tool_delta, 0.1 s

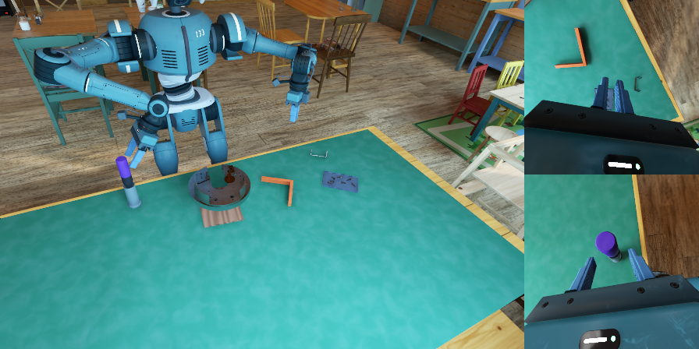R -401 673 817, -50 82 -29, -50 0 87, 59. L 160 625 1057, 0 100 0, 42 0 91, 13. Base. Camera 876, 4 66 75, 100 -6 0

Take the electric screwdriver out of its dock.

R498498528500500500495 L500500500 B500500500
